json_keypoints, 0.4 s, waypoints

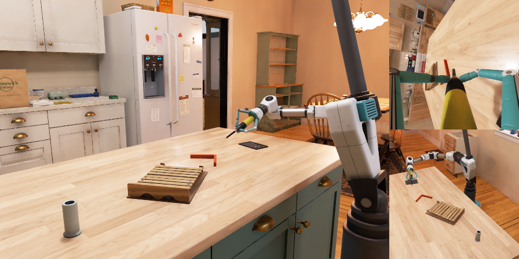R 735 -187 101, 26 84 -48, -37 -37 -85, 21, tips 0 -15 166, 15 10 166, -14 9 166. Base. Camera -236 1138 446, 68 -71 -20, -72 -69 -1
{"arm": {"points": [703.8, -287.8, 158.6, 742.3, -179.4, 118.6, 727.0, -194.5, 83.9], "thumb": [0.0, -15.4, 165.6], "index": [15.1, 9.7, 165.8], "middle": [-14.1, 9.5, 165.7]}, "base": [0.0, 0.0, 0.000]}

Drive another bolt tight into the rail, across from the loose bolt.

{"arm": {"points": [703.2, -284.3, 161.7, 739.0, -179.1, 114.6, 729.3, -188.9, 92.5], "thumb": [0.0, 1.7, 153.8], "index": [-13.9, -4.5, 142.7], "middle": [12.8, -1.8, 148.7]}, "base": [0.3, 122.7, 0.001]}
